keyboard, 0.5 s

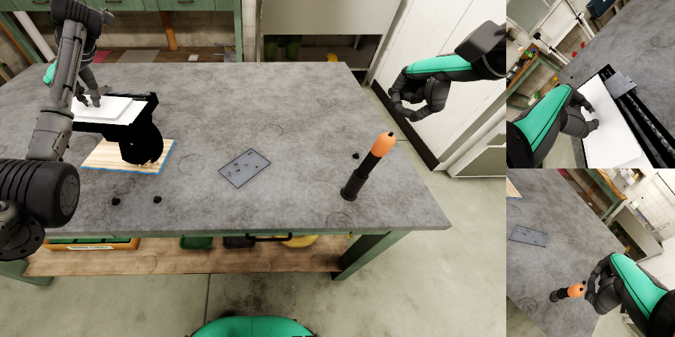R 283 250 340, 0 100 1, -28 -1 96, 0, tips 17 42 105, 19 50 106, 7 44 65, -10 42 57, -21 41 52. L -425 316 490, -1 100 -1, 99 1 -11, 4, tips 15 -33 124, 16 -59 125, 7 -45 62, -10 -43 55, -22 -42 51. Base. Camera 530, 0 77 64, 100 0 0

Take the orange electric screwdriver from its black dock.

L> z9 thumb 0 5 0 index -1 -6 0 middle 0 2 10 ring 0 2 8 little 0 2 6
